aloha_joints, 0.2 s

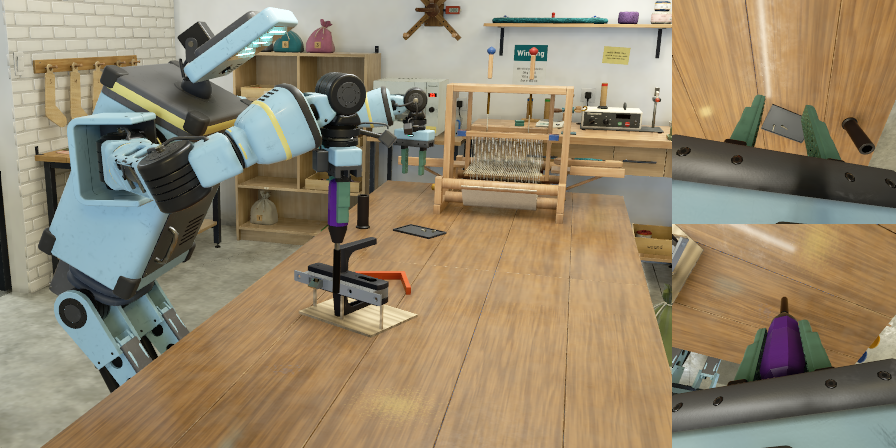R joints 118 51 -67 88 -89 115 7, 531 -350 326, 0 0 -100, 50 -87 0, 34. L joints 110 65 -67 58 -102 104 -116, 521 615 238, 0 -1 -100, -95 31 0, 42. Torso joints 412. Base. Camera 842 -1628 637, -23 94 -24, 97 24 1
[1.925, 1.132, -1.164, 1.012, -1.773, 1.809, -2.032, 0.39, 2.066, 0.896, -1.166, 1.538, -1.560, 2.008, 0.126, 0.31, 0.412, 0.000, 0.000, 0.000]

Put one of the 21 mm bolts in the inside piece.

[1.924, 1.135, -1.164, 1.017, -1.772, 1.809, -2.030, 0.39, 2.068, 0.897, -1.165, 1.540, -1.559, 2.011, 0.128, 0.00, 0.412, 0.007, 0.029, 0.000]
